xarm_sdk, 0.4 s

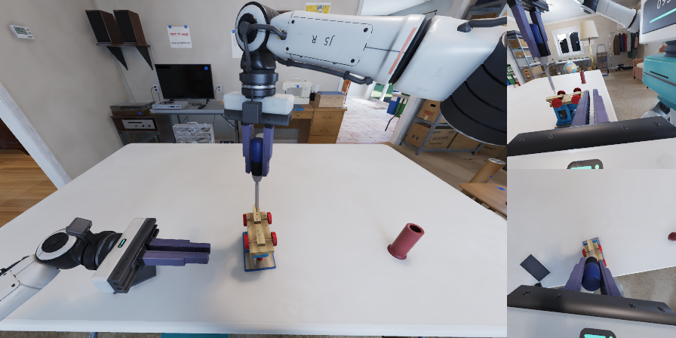R 503 -9 276, -1 0 -100, -34 -94 0, 30. L 358 103 162, 3 -99 -11, -100 -3 0, 9. Base. Camera 159 0 496, 84 0 -54, 0 -100 0
right.set_servo_cartesian([503.4, -9.2, 276.1, 180.0, 0.4, -20.2])
right.set_gripper_position(201)
left.set_servo_cartesian([358.1, 102.9, 161.5, -179.3, -83.7, -89.1])
left.set_gripper_position(59)
base.move(0.0, 0.0, 0.0)

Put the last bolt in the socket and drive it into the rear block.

right.set_servo_cartesian([502.6, -8.2, 273.2, 180.0, 0.4, -20.2])
right.set_gripper_position(0)
left.set_servo_cartesian([358.0, 102.9, 161.6, -179.6, -83.7, -88.8])
left.set_gripper_position(63)
base.move(-0.1, 0.0, 0.0)
